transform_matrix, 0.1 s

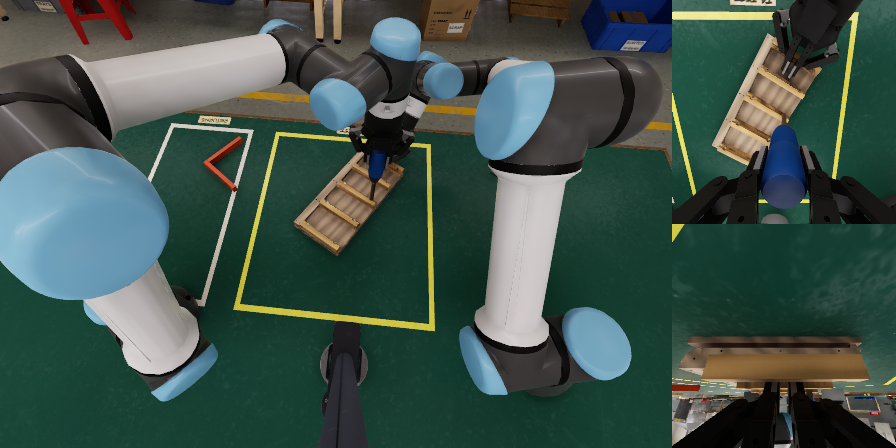R 531 -49 40, -62 37 -70, -51 -86 0, 8. L 418 -32 211, 0 0 -100, 0 -100 0, 35. Camera -96 7 845, 47 5 -88, 11 -99 0
right matrix: 0.598 -0.512 -0.617 0.531 -0.358 -0.859 0.365 -0.049 -0.717 0.003 -0.697 0.040; gripper: 0.008
left matrix: 1.000 0.002 0.001 0.418 0.002 -1.000 -0.004 -0.032 0.001 0.004 -1.000 0.211; gripper: 0.035

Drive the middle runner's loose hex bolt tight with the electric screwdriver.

right matrix: 0.600 -0.512 -0.614 0.531 -0.361 -0.859 0.364 -0.049 -0.714 0.003 -0.700 0.038; gripper: 0.009
left matrix: 1.000 0.002 0.001 0.418 0.002 -1.000 0.005 -0.032 0.001 -0.005 -1.000 0.206; gripper: 0.020
